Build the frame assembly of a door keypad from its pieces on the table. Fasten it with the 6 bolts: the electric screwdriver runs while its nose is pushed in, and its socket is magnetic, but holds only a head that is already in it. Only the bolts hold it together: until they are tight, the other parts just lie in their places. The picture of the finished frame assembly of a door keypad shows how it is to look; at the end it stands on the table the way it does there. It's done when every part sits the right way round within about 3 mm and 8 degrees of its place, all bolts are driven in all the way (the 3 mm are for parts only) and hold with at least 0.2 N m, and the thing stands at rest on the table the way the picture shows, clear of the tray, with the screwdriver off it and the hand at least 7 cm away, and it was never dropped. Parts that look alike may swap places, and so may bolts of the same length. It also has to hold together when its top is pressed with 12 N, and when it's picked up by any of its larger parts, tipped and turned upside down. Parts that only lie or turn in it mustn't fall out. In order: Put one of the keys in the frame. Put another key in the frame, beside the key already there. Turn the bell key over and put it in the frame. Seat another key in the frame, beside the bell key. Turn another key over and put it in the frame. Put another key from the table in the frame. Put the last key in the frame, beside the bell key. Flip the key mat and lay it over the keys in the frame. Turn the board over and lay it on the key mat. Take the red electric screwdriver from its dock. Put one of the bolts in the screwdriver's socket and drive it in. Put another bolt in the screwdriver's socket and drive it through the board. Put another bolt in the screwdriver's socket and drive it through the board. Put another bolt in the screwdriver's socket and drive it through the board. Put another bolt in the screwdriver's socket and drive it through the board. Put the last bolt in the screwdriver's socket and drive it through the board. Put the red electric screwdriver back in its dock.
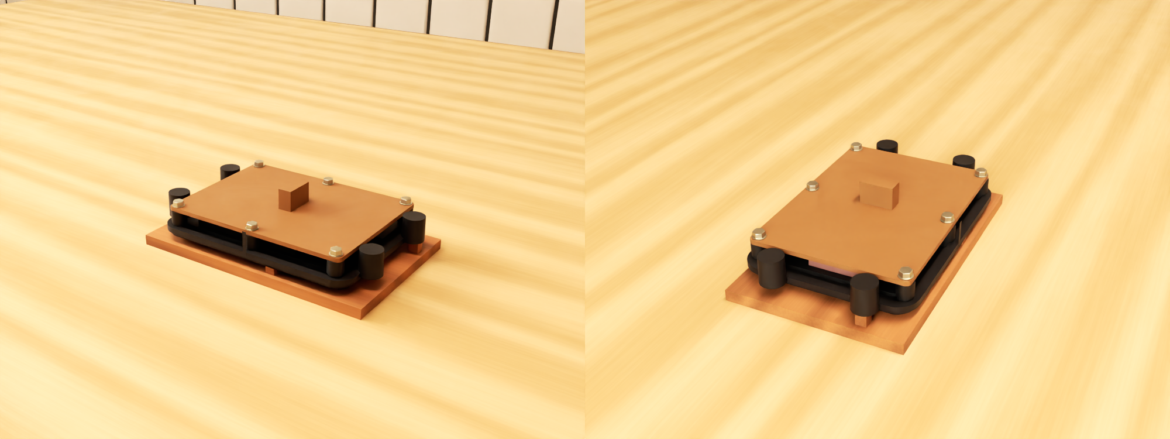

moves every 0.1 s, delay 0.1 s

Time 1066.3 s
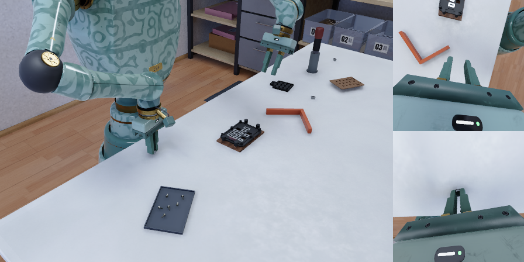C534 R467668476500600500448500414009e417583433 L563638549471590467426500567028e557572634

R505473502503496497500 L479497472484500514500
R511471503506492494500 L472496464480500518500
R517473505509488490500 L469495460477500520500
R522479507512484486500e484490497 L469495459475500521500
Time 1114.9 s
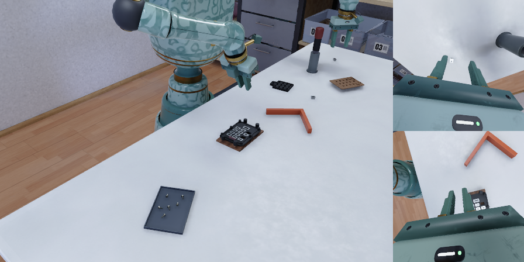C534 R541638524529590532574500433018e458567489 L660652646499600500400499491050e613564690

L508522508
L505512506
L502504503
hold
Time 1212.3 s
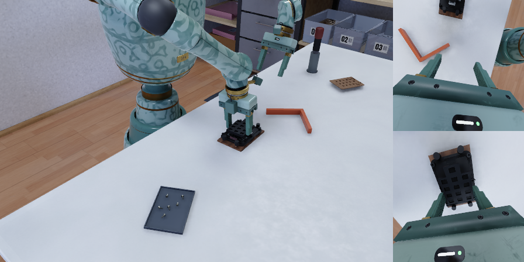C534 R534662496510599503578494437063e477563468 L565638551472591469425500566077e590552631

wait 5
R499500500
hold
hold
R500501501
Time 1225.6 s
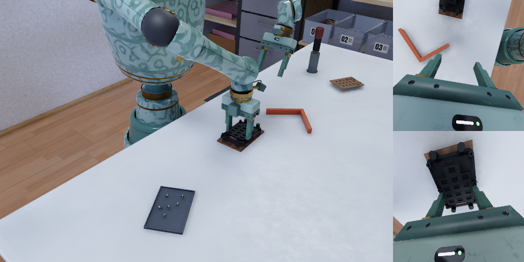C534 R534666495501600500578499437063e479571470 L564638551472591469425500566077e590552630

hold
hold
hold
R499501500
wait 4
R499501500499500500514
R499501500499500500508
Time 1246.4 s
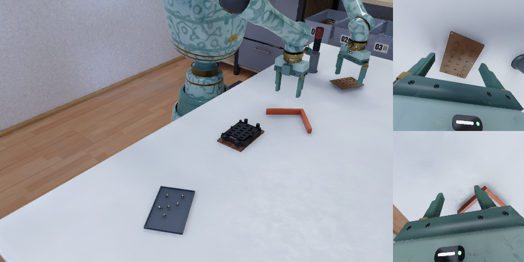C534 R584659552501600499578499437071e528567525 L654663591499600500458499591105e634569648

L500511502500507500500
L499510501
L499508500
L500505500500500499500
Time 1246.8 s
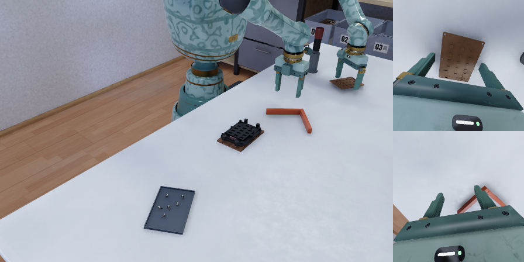C534 R584659552501600499578499437071e528566525 L654667591499600501467499594105e634572648

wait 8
L499500500
hold
hold
hold
hold
hold
L500499501500500500468
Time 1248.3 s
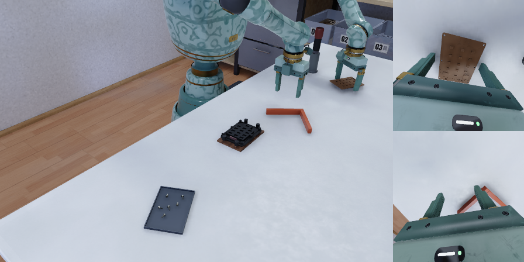C534 R584659552501600499578499437071e528566525 L654669591500600501467499594105e633573647

hold
hold
hold
R499497500 L499498500
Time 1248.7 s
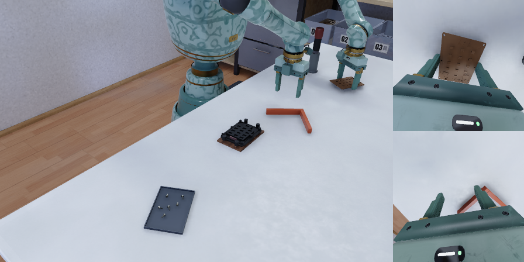C534 R584659552501600499578499437071e528566525 L654669592500600501467499594082e633573647

R499492500502500498500 L499493500
R499485501505500495460 L500486501
R498476501510500492460 L500476501
R496468502515501488469 L498469500499499501500
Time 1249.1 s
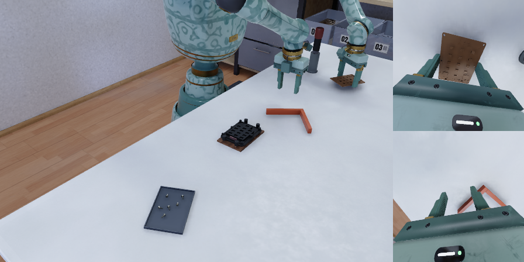C534 R584654552506600504578498437039e525565523 L654665592500600501467500594082e634571648

R495461503520501483500 L495464497497495503500
R494457503524501480500 L489464496495490506500
R493455503525501479500 L482467495492484509500
R493456503526500478500 L476470493490479513500
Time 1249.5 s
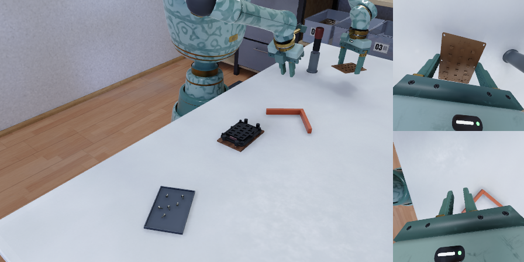C534 R582637553530590532576498435023e504565513 L651650590495600495457503590082e637562653

R493456503527500478500 L471472492489475517500
R493456502527501478500 L469473491489474520500
R493455502527501478500 L468474490490473522500
R493456503526500478500 L469474490491474523500
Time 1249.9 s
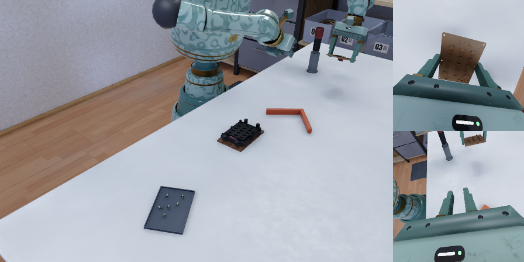C534 R579618554554558560575498434023e481572510 L639639587476594474427501568082e640559665

R493456504526500478500 L469473490493475525500
R495459505525500480500 L469473490494476527500e501507521
R499466508521500483500 L469473491495477528500
R503475510516500487500 L469474491496479528500
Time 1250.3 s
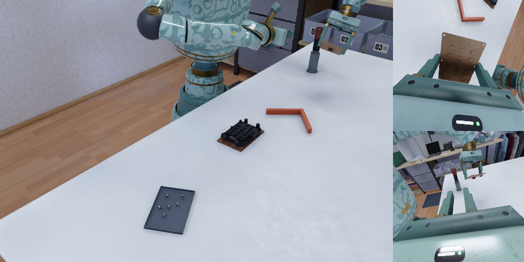C534 R576601555566517573575500433023e469582514 L625627582458578454411475539082e641562675

R507483513511500491500 L469473491497481530500
R508491512506500495500 L469473491498482531500
R506496510 L469473491499484532500
R504499506 L468473491499486533500
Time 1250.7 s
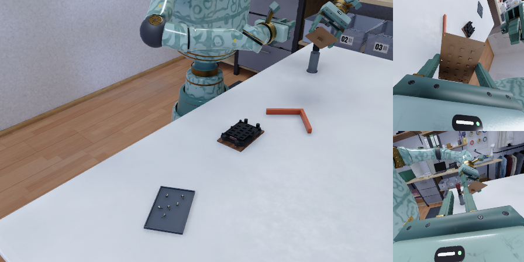C534 R579595560567500575575500433023e470589516 L612616578444555438422439516082e640567682

L468473491500487534500
R500500501 L468474491501489534500
L469474491501492535500
L470476490501494533500
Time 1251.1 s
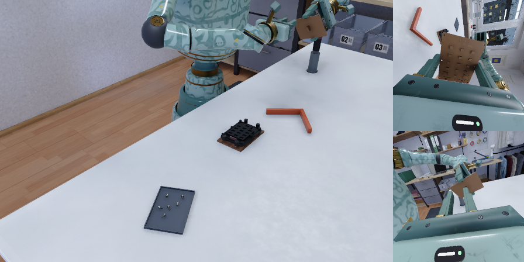C534 R580595561567500574574500433023e471590516 L599604574436526428459409504082e639575685

L472479488501496529500
L474484486501498522500
L478490485501499514500
L484494486500500508500
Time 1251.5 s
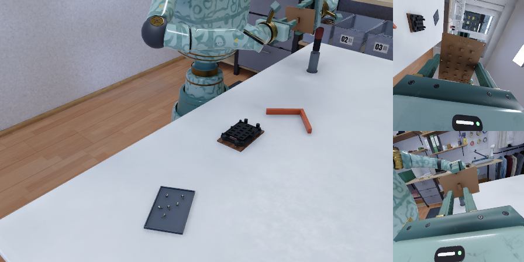C534 R580595561567500574574500433023e471590516 L588596569434503425495400500082e637585682

L490497490
L494499494
hold
hold
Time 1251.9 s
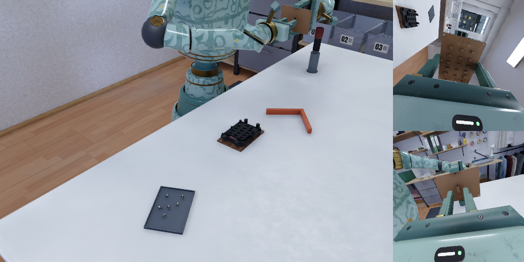C534 R580595561567500574574500433023e471590516 L584595565434499425500400501082e635588677

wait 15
R501500501
R502500503
R504500505
R506499508
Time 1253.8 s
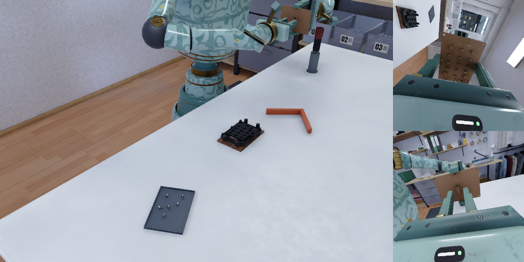C534 R580595561567500575575500433023e472590516 L584595565434499425500400501082e635588677

R507499509
R506499508
R505500506e506499498
R503501504
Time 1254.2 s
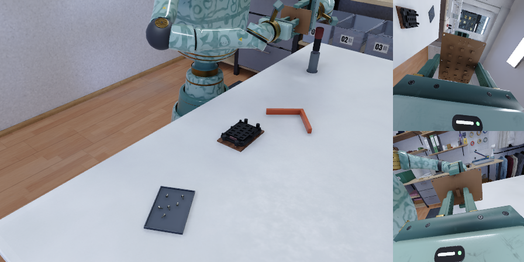C534 R583595564567500575575500433023e475591516 L584595565434499425500400501082e635588677

hold
hold
R499499501500500500476
hold
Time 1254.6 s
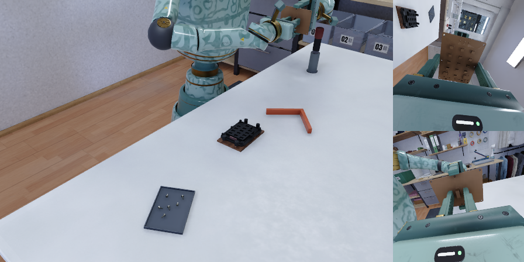C534 R584595566567500575575500433023e476591516 L584595565434499425500400501082e636588677

R500500500
hold
hold
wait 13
L500499500500500500514
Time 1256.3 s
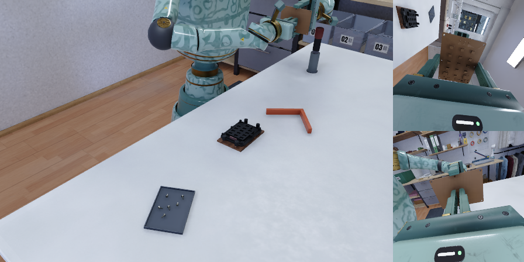C534 R584595566567500575575500433006e476591516 L584595565434500425500400501082e636588676

L500499500500500500513
hold
hold
L499500501
L502500503
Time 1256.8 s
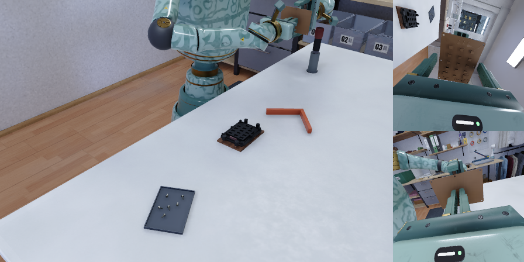C534 R584595566567500574574500433006e476591516 L584595565434500425500400501095e636588676

R499499500 L505500507
R498499499 L512501513500500499500e502493514
R497499498 L518501520500500497500
R496500496 L521501525499500492500
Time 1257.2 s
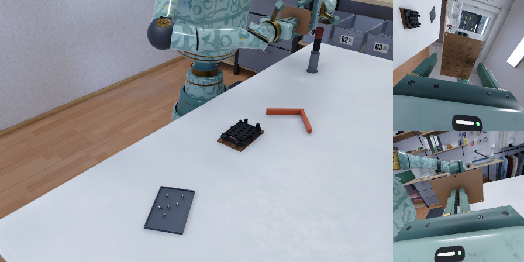C534 R584595565567500575575500433006e476590516 L586595568434500425500400500095e636587680

R495501494500500501500 L521502527498501486500
R491505490500500506500 L518502525498502479500
R488510484499500513500 L513502521498504472500
R484518477498501521500 L510503518498506468500
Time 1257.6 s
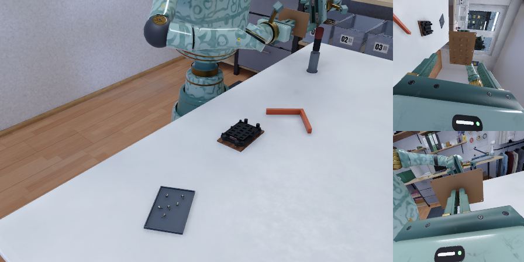C534 R581596563567502574574503433006e473589515 L595596579434511425480402503095e637579691

R480524472497503527500 L510504517498508467500
R478529469497505531500 L510504518498510467500
R477530467496507534500 L510504518498511468500
R476531466496510534500 L510505518499513469500
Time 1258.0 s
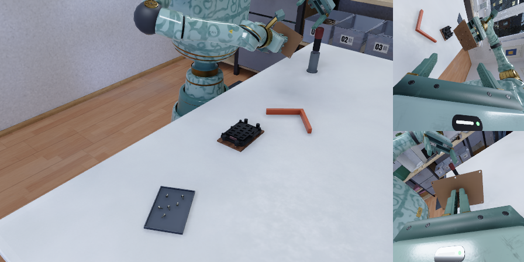C534 R573606551564528571566527430006e467578513 L600598586439539431438423511095e639566695

R476530466495512533500 L511505518500515469500
R476530466494513532500 L511505518501517470500
R477530465493515532500 L511505518502519471500e500477497
R477530465492517531500e504485497 L511504517503520472500
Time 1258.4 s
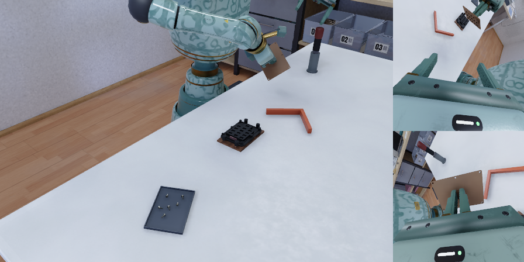C534 R562621535551565556529549418006e464569512 L605601595451567444413462531095e638557697

R476531464490519529500 L511503516504521473500
R476530464489520527500 L510502516505521476500
R476530465488521526500 L508503514505519480500
R477530465487522525500 L506503510504515485500
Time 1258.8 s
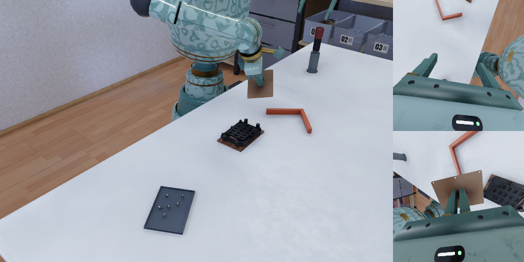C534 R552634519532589534484540410006e466564511 L610602602466585461417493556095e638549695

R477530465486523523500 L503502507504511491500
R478529468486521520500 L501501504503506495500
R480529472486518516500
R484528478489513511500
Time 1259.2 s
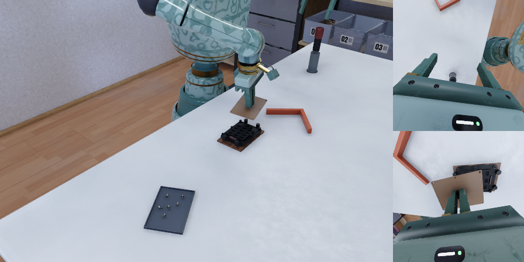C534 R544645506511599512450516415006e471563510 L612603604472591468425500566095e638545693

R489525485493508506500e511505500
R493519491496504503500
R495512496
R498507499
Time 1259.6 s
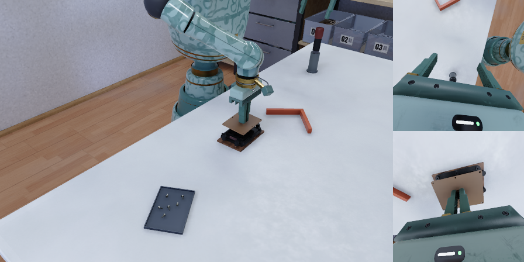C534 R538656499500600500437500422006e476565510 L612603604472591469425500566095e638544692

R500502500
hold
hold
hold
hold
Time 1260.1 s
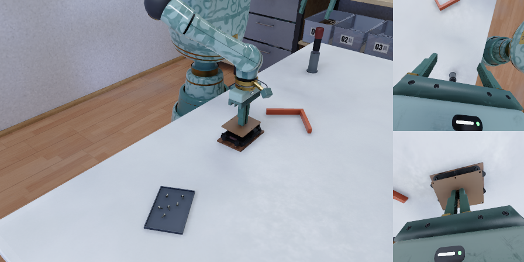C534 R538657498500600499437500422006e476566510 L612603604472591469425500566095e638544692

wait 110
R499500500
R500501500
R500502500499500498500
R501503500498500497500
R500505500498500497500
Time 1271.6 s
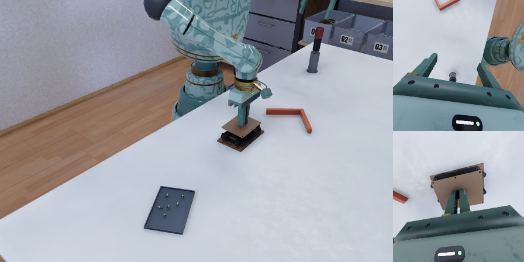C534 R538658498501600499437500422006e475567510 L612603604472591469425500566095e638544692

R500506500498500497500
R500506500498500498500
R500505500498500498500
R500504501
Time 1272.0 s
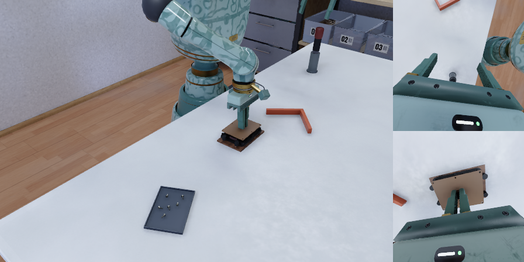C534 R538661498505600496437500422006e474568510 L612603604472591469425500566095e638544692

R500504501
R500503501
R499502500
hold
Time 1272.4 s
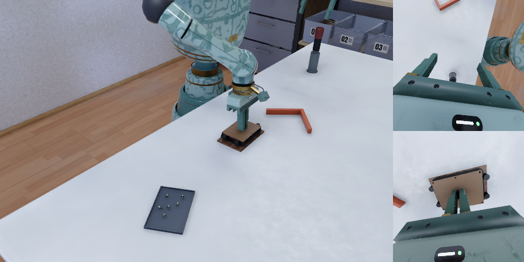C534 R538662498506600495437500422006e474569510 L612603604472591469425500566095e638544692

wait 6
R500500500
hold
R500500500
R500500500
hold
R500501500
hold
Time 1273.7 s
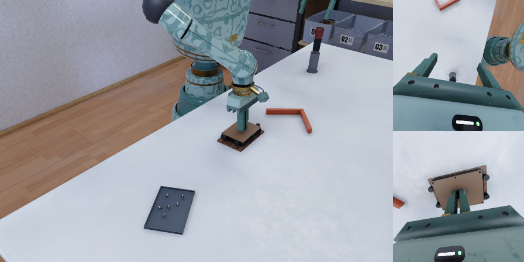C534 R538663498506600495437500422006e474569510 L612603604472591469425500566095e638544692

hold
hold
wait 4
Re493514502
hold
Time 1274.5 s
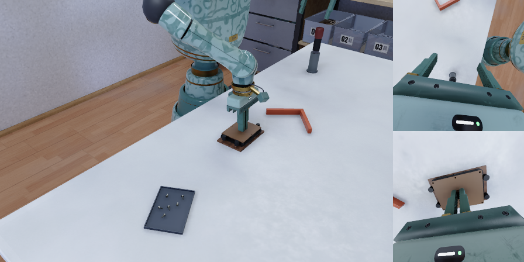C534 R538663498506600495437500422006e474569510 L612603604472591469425500566095e638544692

hold
hold
hold
hold
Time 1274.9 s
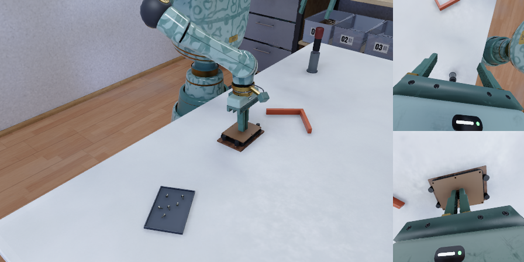C534 R538663498507600495437500422006e472573511 L612603604472591469425500566095e638545692

hold
hold
hold
hold
hold
hold
hold
R499500501
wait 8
Re497508502
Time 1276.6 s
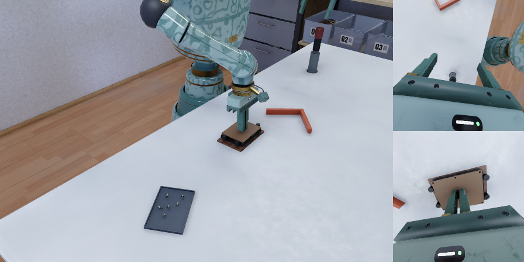C534 R538663498507600495437500422006e472573511 L612603604472591469425500566095e638545692

hold
R499501500
hold
hold
hold
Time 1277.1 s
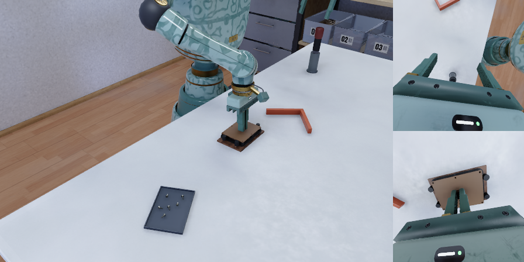C534 R538663498507600495437500422006e471575511 L612603604472591469425500566095e638545692

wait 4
R499501500500500500514
R499501500500500500503
hold
L500499501
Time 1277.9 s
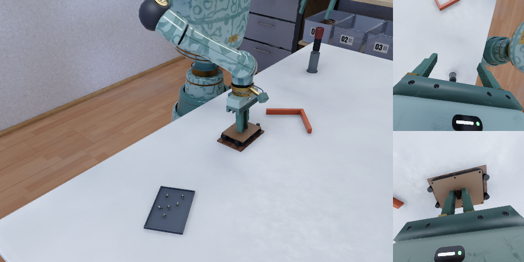C534 R538663498506600495437500422009e471575511 L612603604472591469425500566095e638545692

R500498500500500500506
R500495500
R500490501
R500486501
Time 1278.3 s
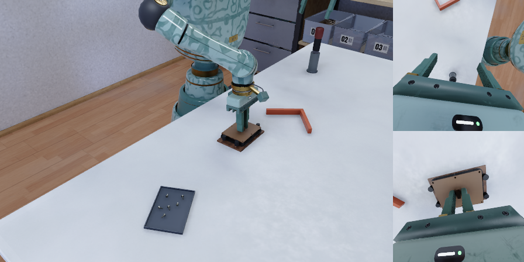C534 R538663498506600495437500422015e471574511 L612603604472591469425500566095e638545693

R500486501
R500490501
hold
hold
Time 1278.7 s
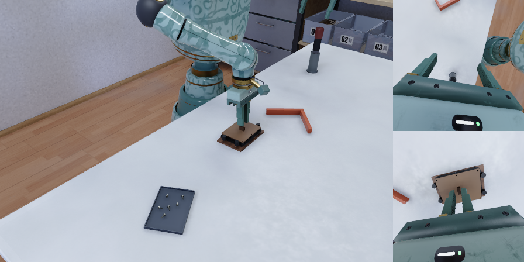C534 R538657499507600495437500422015e470572511 L612603604472591469425500566095e638545693

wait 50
L500500502500499500465
L503502505503496499500
L507505510507491499500
L512508516511485498500
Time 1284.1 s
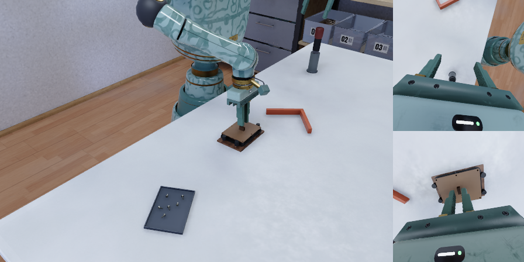C534 R538657499506600495437500422015e470572511 L612603605473591469424500565078e638545693

L516511521515479496500
L520514526518474494500
L522514528518472492500
L521513527516474492500
